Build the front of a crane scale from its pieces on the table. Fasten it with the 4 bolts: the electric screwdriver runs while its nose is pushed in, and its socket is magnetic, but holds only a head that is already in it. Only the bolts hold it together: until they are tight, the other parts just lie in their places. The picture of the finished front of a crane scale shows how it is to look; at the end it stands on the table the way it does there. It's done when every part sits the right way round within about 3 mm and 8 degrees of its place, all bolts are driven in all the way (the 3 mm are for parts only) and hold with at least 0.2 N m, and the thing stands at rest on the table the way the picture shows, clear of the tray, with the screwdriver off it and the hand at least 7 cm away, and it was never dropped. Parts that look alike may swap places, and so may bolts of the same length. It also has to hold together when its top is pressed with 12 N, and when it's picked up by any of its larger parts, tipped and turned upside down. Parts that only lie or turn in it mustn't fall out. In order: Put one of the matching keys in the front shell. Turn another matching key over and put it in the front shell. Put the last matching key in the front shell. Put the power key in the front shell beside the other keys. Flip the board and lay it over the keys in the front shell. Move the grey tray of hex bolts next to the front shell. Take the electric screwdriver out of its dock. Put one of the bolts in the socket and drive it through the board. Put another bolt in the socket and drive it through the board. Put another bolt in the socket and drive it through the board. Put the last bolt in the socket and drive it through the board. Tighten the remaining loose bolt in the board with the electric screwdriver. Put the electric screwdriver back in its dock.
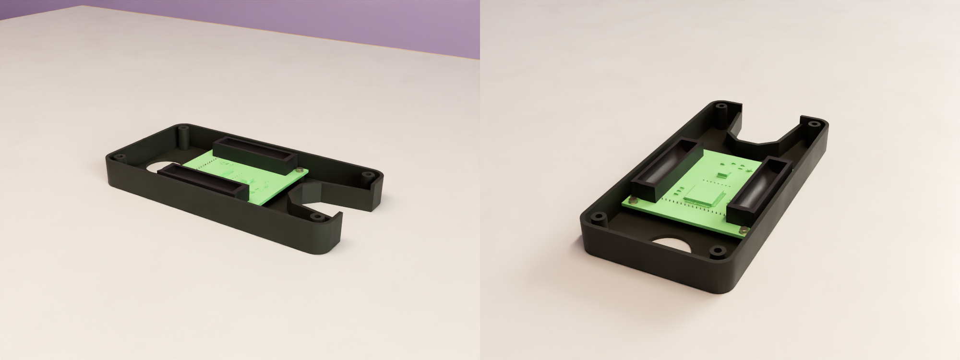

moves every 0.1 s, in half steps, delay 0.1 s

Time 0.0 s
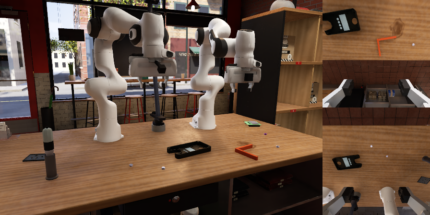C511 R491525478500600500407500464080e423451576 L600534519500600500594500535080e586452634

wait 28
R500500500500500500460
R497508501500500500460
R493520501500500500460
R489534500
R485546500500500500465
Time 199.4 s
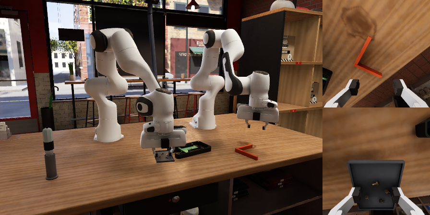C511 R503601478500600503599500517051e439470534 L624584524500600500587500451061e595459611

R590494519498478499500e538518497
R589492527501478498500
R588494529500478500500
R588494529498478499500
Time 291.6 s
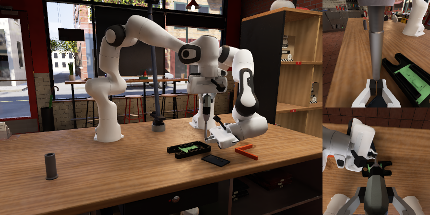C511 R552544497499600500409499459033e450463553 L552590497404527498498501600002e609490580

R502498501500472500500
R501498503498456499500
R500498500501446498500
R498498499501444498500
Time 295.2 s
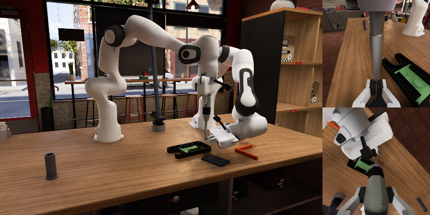C511 R552544497500600499448499415034e449463552 L552590497404527498499501600002e609490580

R502496501501558498500
R502496501501558498500
R502496501500558500500
R502498501500556500500
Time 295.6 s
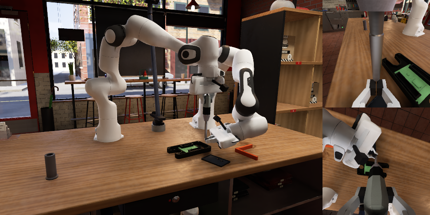C511 R552544497500600499416499445034e450463553 L552590497404527498498501600002e609490580

R500498500501550498500
R499498497501528498500
R500498500500504500500
R502498501500490500500
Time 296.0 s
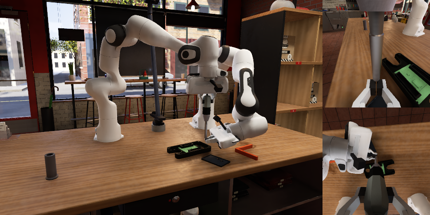C511 R552545497500600499404500471033e450463554 L552590497404527498498501600002e609490580

R500498500500486500500
R500498500500486500500
R500498500500488500500
R500498500501492498500
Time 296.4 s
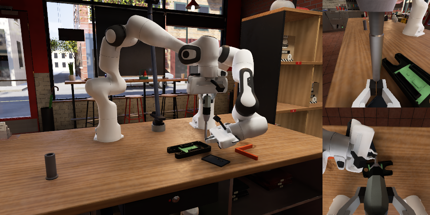C511 R552545497499600499408499462033e450463554 L552590497404527498498501600002e609490580

hold
hold
R502498501500500500500
Re505500509
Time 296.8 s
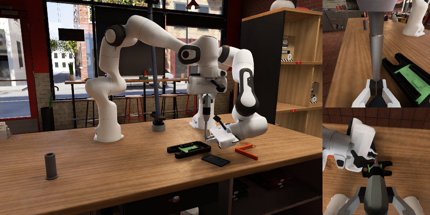C511 R552545497500600499409499459033e450463554 L552590497404527498498501600002e609490580

hold
hold
hold
R500498500
hold
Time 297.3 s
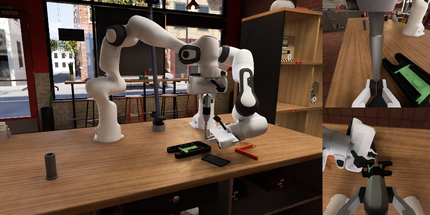C511 R552545497500600499409499459033e451463555 L552590497404527498498501600002e609490580

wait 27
L500500500500500500515
L500500500500500500508
hold
hold
hold
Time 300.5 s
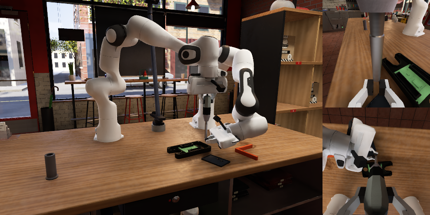C511 R552545497500600500409500459033e451463555 L552590497404527498498501600010e609490580

hold
hold
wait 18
R500490500 L506498501
R500480500 L519494502
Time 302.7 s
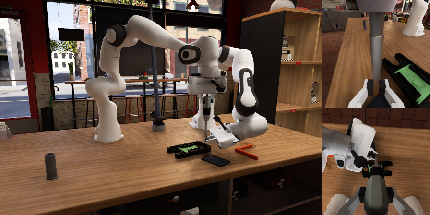C511 R552545497500600500409500459033e451463555 L552590497404527498498501600010e609490580

R497480507500496500500 L530492511499500497500
R488490517500488500500 L532492527500500496490
R483500525500482500500 L523496553501500494500
R481502529500480500500 L512502579500500489500
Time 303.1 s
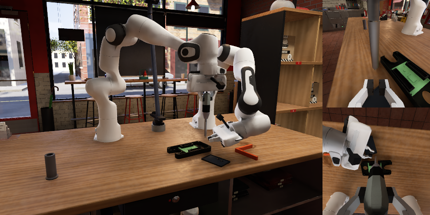C511 R551542499500600500410500456033e449462556 L557589500404528498498501600010e611487583

R479504534500474500500 L502506597500500485500
R473506543500468500500 L498508601501502483500
R472506549500466500500 L498508601502502486500
R476506555500464500500 L498508601502502486500
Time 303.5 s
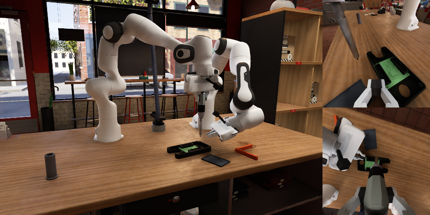C511 R546543506500600500421500439033e445458561 L558590518407537498498501600000e608476592

R477506558499460502500 L499510600502502486500
R478506560499458502500 L494514600500502485500
R479506559500458500500 L491526587502502486500
R483506560500458500500 L486540568502502490500
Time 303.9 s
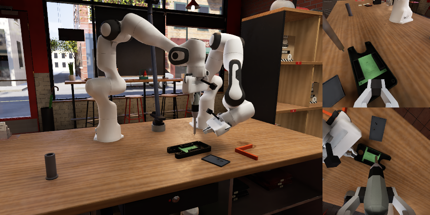C511 R541545518500600499442499419033e439455569 L558592539411546498498501600000e602466601

R486508559500458500500 L482546542501502494500
R490510559500458500500 L481544518
R493512558500458500500 L484534502501500498500
R497516558500458500500 L488526502
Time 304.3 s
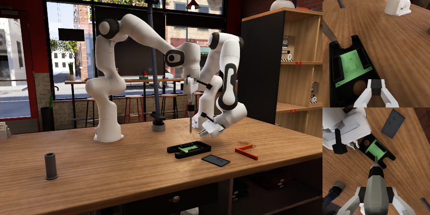C511 R538547530501600499470500405033e435453575 L554601549414551498499501600000e602467599

R503520549500466500500 L491516501
R509524539502474501500 L494512499
R516528529502482501500 L496510500
R523528518500488500500 L498508499
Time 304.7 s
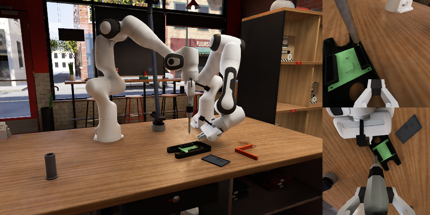C511 R539552541501600500496500400033e435453577 L552605549414551498498501600000e603471596

R521526511 L501506498
R515524504500498500500
R510522502 L500504500
R509520499 L499504502
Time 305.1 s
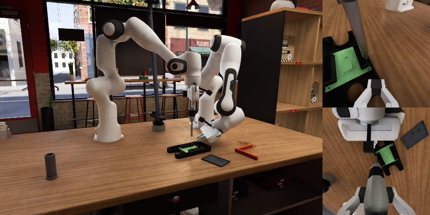C511 R543558544500600500501500400033e440454574 L552607549414551498498501600000e603472595

R507516499 L499504502
R504512500 L500502500
R502510501 L501502498
R502508501 L501504498
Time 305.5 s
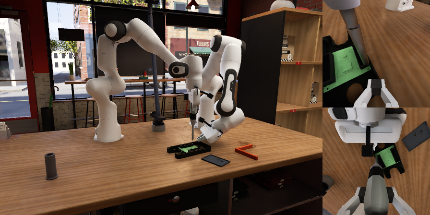C511 R544562544500600500501500400033e442455571 L552607549414551498498501600000e603472594

R500506500
R500504500 L500506500
R500502500
R500500500500498500500
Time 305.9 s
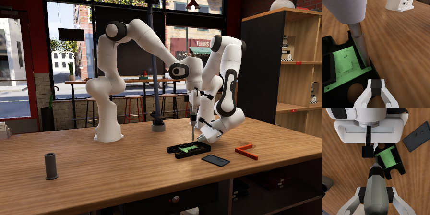C511 R544564544501600500501500400033e443456570 L552607549414551498499501600000e603472594

hold
hold
hold
hold
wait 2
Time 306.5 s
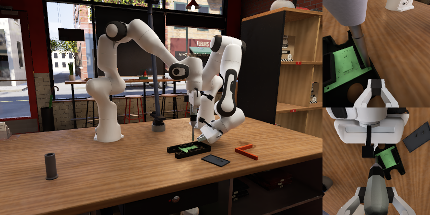C511 R544564544501600500502500400033e443456570 L552607549414551498499501600000e603472594

hold
hold
hold
hold
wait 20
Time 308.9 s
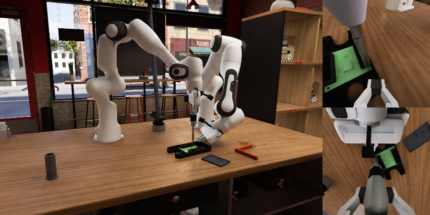C511 R544564544501600500502500400033e443456570 L552607549414551498498501600000e603472594

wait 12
R500502500
R498508499
R498514499
R500512500
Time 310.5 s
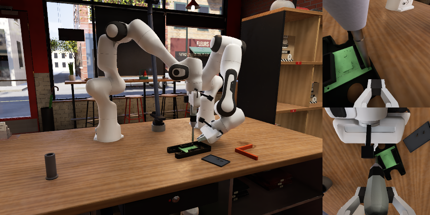C511 R544565544500600500502500400033e444456570 L552607549414551498498501600000e603472594

R500508500
R501504498
L499506502
R498502499
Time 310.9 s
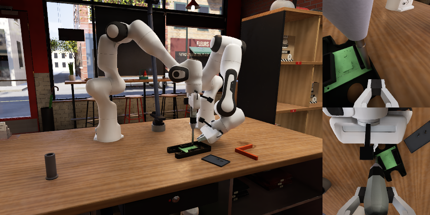C511 R544568544501600500502500400033e445457569 L552607549414551498498501600000e603472594

R498502499
R498502499
R500502500
R500504500
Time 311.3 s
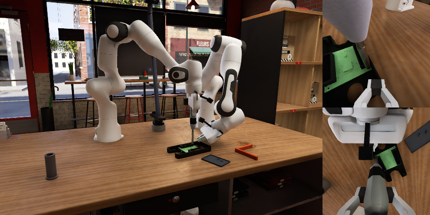C511 R544568544501600500502500400033e445457569 L552607549414551498498501600000e603472594

R500504500
hold
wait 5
R500500500
R502504501
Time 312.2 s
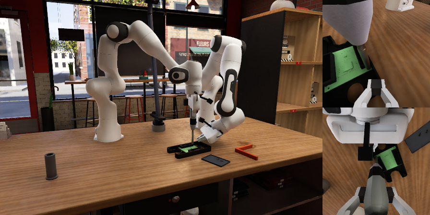C511 R544569544501600500502500400033e445457568 L552607549414551498498501600000e603472594

R502504501
R502502501
R501502503
R498502504
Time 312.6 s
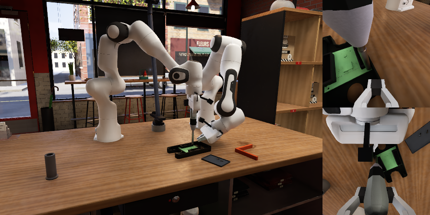C511 R544570544500600500502500400033e446457568 L552607549414551498498501600000e603472594

R495502502501500498500
R494502499
R495502496
R501502494
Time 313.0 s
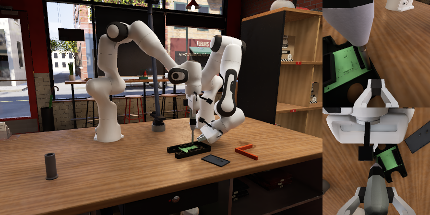C511 R544570544502600500502499400033e445457569 L552607549414551498498501600000e603472594

R504502495
R505502498
R506502502
R503502503
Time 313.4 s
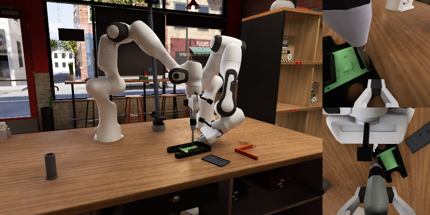C511 R544570543500600501502501400033e446457568 L552607549414551498498501600000e603472594

R499504502
hold
R498506499
hold
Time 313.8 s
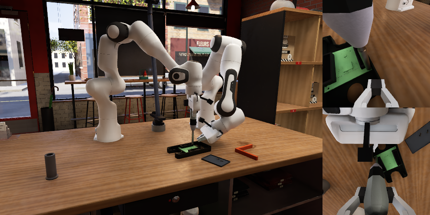C511 R544570544501600500502500400033e446457568 L552607549414551498498501600000e603472594

R500508500
hold
hold
R500506500
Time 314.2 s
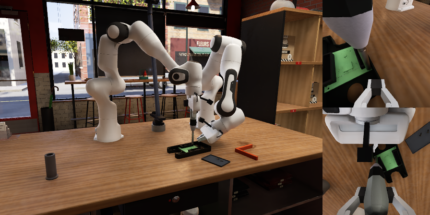C511 R544570544501600500502500400033e446457568 L552607549414551498498501600000e603472594

hold
hold
hold
hold
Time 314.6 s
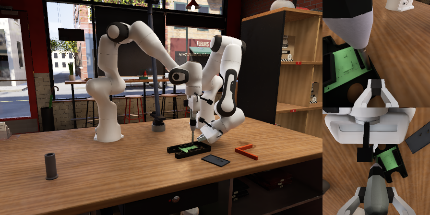C511 R544570544500600500502500400033e446457568 L552607549414551498498501600000e603472594

R500506500
hold
hold
R500506500
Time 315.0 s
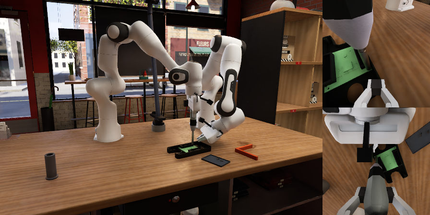C511 R544571544501600500502500400033e446457568 L552607549414551498498501600000e603472594

hold
hold
R500506500
hold
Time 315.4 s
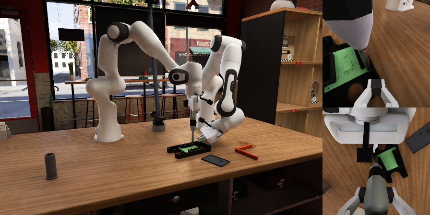C511 R544571544501600500502500400033e446457568 L552607549414551498498501600000e603472594

hold
R500506500
hold
hold
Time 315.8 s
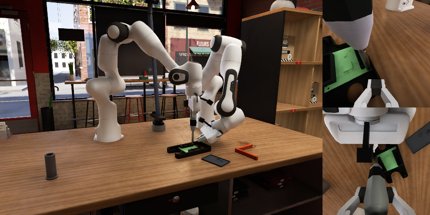C511 R544571544501600500502500400033e446457567 L552607549414551498498501600000e603472594

R500506500
hold
hold
R500506500
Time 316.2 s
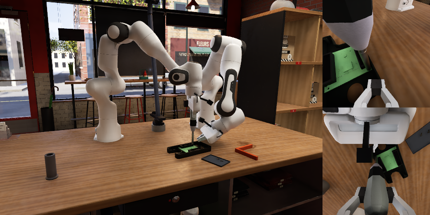C511 R544571544501600500502500400033e446457567 L552607549414551498498501600000e603472594

hold
hold
R500506500
hold
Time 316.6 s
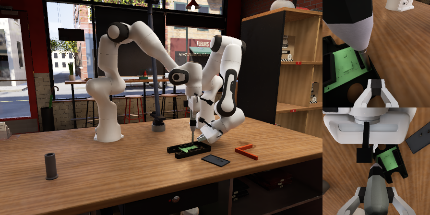C511 R544571544501600500502500400033e446457567 L552607549414551498498501600000e603472594

hold
hold
hold
hold
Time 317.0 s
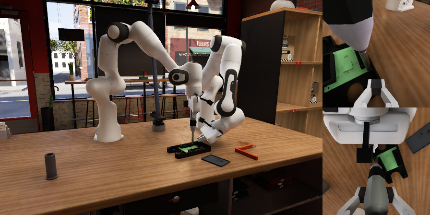C511 R544571544501600500502500400034e446457567 L552607549414551498498501600000e603472594

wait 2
R500500500
R500496500
R500494500
R500494500
R500490500
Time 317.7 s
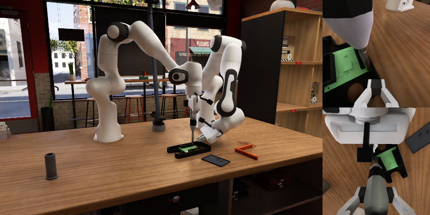C511 R544570544501600500502500400034e446457568 L552607549414551498498501600000e603472594

R500484500
R500476500
R500474500
R501476498
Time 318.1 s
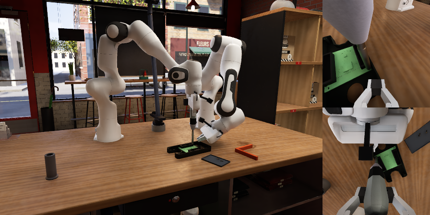C511 R544568544501600500502500400034e445457569 L552607549414551498498501600000e603472594

R501472498
R500470500
R502472501
R500484500
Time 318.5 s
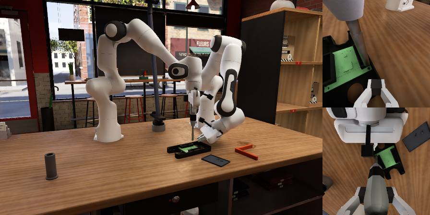C511 R544563543501600500502500400034e442455571 L552607549414551498498501600000e603472594

R500494500
hold
hold
hold
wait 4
